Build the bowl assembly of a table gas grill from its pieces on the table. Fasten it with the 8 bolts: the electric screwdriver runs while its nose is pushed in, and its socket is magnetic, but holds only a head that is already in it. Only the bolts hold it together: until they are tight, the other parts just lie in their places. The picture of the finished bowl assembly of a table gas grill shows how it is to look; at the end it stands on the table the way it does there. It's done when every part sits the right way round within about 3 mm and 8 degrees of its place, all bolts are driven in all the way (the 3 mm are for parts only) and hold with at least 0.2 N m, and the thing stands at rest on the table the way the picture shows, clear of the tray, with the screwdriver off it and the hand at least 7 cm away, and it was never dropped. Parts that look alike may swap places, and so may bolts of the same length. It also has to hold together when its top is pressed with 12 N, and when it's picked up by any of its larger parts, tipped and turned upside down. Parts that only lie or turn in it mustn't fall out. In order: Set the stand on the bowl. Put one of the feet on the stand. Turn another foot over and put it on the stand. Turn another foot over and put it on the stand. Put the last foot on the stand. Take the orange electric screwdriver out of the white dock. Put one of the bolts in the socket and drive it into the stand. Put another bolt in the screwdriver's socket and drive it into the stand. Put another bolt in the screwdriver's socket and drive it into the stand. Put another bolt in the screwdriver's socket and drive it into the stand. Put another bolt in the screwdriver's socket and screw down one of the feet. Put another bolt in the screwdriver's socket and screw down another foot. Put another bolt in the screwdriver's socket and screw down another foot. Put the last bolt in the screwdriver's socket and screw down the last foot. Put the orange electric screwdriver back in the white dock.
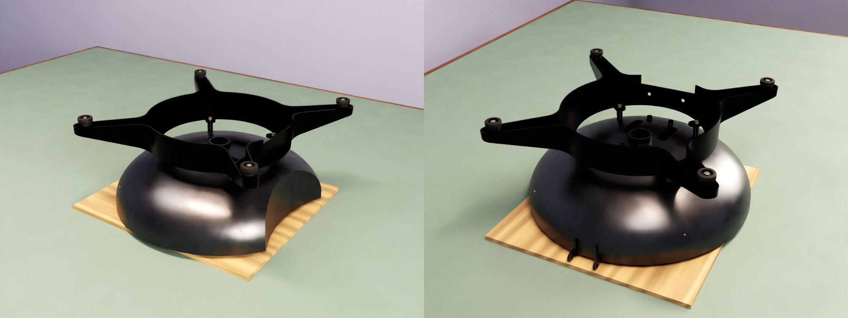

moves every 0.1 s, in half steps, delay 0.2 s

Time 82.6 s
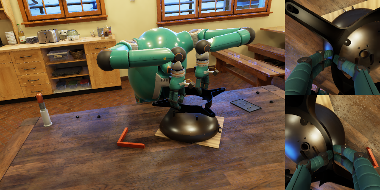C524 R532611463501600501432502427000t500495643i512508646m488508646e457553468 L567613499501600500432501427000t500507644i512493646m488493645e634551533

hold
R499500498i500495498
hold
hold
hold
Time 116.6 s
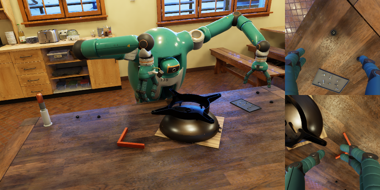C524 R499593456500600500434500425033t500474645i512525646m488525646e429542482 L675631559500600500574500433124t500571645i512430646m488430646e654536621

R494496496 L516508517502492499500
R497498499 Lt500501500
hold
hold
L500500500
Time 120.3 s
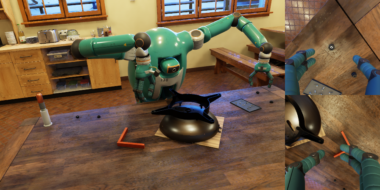C524 R496592456500600500434500425033t500474645i512525646m488525646e427542483 L682635565500600501581500441081t500554646i512456646m488456646e654537622

L501526506t500491493i500510494m500510494
L501534506t500491489i500509498m500509498
L501544506498500501500t500488487i500506499m500506499
L502546504t500489491i500504500m500504500
L503540501t500492495i500502500m500502500
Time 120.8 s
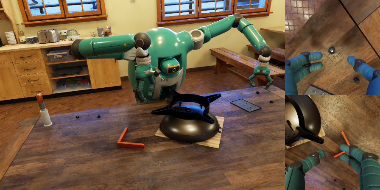C524 R496592456500600500434500425033t500474645i512525646m488525646e427542483 L682642566500600501581501441048t500539639i512474631m488474631e656539620

L502530499t500494499
L500520500t500495500
L501512502t500495500
L501506502t500497500
hold
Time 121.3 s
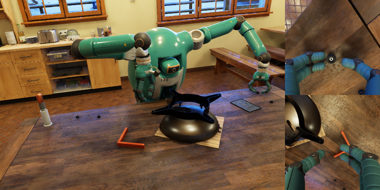C524 R496592456500600500434500425033t500474645i512525646m488525646e427542483 L682651566499600500581500441031t500526630i512478631m488478631e658543616

hold
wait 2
L500502500
L500504500
L500504500
L500504500
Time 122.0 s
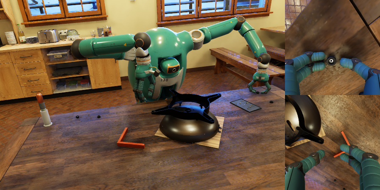C524 R496592456500600500434500425033t500474645i512525646m488525646e427542483 L682652566500600500581500441028t500523630i512478631m488478631e658543616

L500506500
L500506500
L500500500
hold
hold
hold
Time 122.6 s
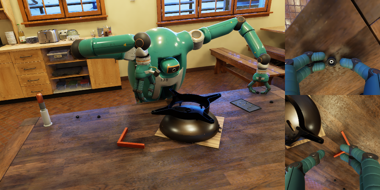C524 R496592456500600500434500425033t500474645i512525646m488525646e427542483 L682653566500600500581500441028t500523630i512478631m488478631e658543615

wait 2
Lt500499500i500502500m500502500
Li500501500m500501500
Lt500497499i500503499m500503499
Lt500496498i500503499m500503499
Li500503499m500503499
Li500503499m500503499
Lt500499500
Lt500499500
Lt500498500i500502500m500502500
Lt500498500
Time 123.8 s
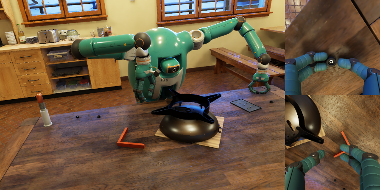C524 R496592456500600500434500425033t500474645i512525646m488525646e427542483 L682653566500600500581500441018t500518628i512483629m488483629e658543615

hold
Lt500498500i500502500m500502500
hold
Lt500498500i500502500m500502500
Li500502500m500502500
Lt500498499
Lt500497499i500502500m500503500
hold
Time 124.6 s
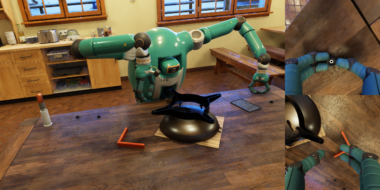C524 R496592456500600500434500425033t500474645i512525646m488525646e427542483 L682653566500600500581500441013t500516628i512486629m488486630e658543615

Lm500503499
Li500503499
Lt500497499
Lm500503499
hold
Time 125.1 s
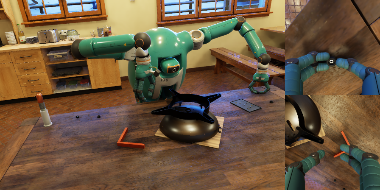C524 R496592456500600500434500425033t500474645i512525646m488525646e427542483 L682653566500600500581500441012t500515628i512486630m488486630e658543615

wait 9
L499490498
L497472497
L483460486500508500500
L461454472500518500500
L446458459500524500500
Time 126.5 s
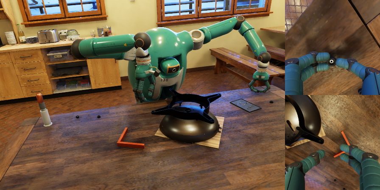C524 R496592456500600500434500425033t500474645i512525646m488525646e427542483 L682649566500600500580500441011t500515628i512487630m488486630e657542617

L438460452500526500500
L435464451502526499500
L433466450500528500500m500503498
L433466450501528502500
L433466450501528502500
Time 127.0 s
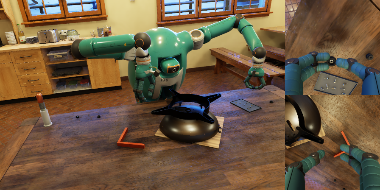C524 R496592456500600500434500425033t500474645i512525646m488525646e427542483 L666638554500600500565500424011t500515628i512487630m488486630e657540617

L433466450500528500500
L435466449500528500500m500503499
L434464451501528502500
L434464451501528502500
L434466451500528500500e508504446
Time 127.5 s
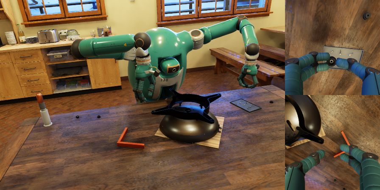C524 R496592456500600500434500425033t500474645i512525646m488525646e427542483 L648628540500600500542500409011t500515629i512487630m488487630e659542610

L433466450500528500500
L434466447500526500500
L435472451501526502500
L435466451499528503500
L434466453500528500500e493498428
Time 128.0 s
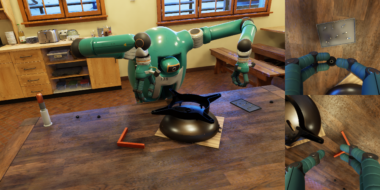C524 R496592456500600500434500425033t500474645i512525646m488525646e427541483 L630619527500600501518501402011t500515629i512487630m488487630e661544595

L432468452500528500500
L430468449500528500500
L432466448498528501500
L432476452500528500500
L431480450500528500500
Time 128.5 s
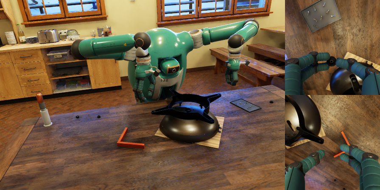C524 R496592455500600500434500425033t500474645i512525646m488525646e427542483 L612610513500600500491500400011t500515629i512487630m488487630e658545574

L429482447500528500500i500502500e460496419
L438492452500524500500
L451504461498518501500
L472516478499512503500i500502499
L489518490t500497499
